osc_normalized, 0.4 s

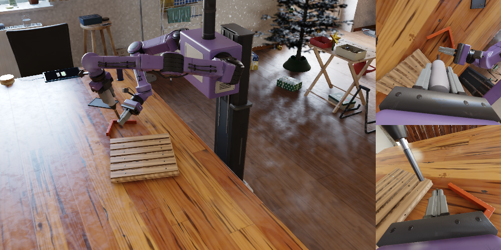R 514 -30 63, 77 42 -48, 43 -90 -10, 2. L 571 23 234, -29 -19 -94, -81 -47 34, 37. Base. Camera 883 1519 987, -37 -77 -52, -90 43 0

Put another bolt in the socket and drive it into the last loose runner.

[0.012, 0.082, 0.108, -0.052, -0.083, 0.058, 1.00, 0.000, 0.000, 0.000, 0.000, 0.000, 0.000, 0.42, 0.000, 0.000, 0.000]
